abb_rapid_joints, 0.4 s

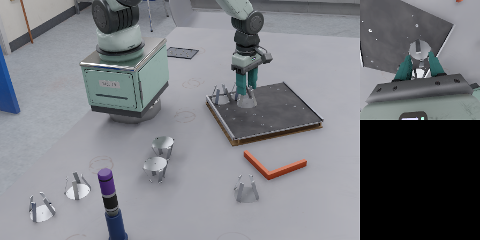R joints 29 48 44 118 -56 38 -102, 419 6 141, 0 0 -100, -42 -91 0, 43. Camera 714 -1230 812, -34 78 -52, 93 36 -7
MoveAbsJ [29.2,47.7,43.8,118.0,-56.3,38.2,-101.8], vmax, fine, tool0;
g_MoveTo 42.7;

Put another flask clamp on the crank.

MoveAbsJ [24.9,54.4,42.9,113.1,-61.9,39.0,-110.9], vmax, fine, tool0;
g_MoveTo 33.1;
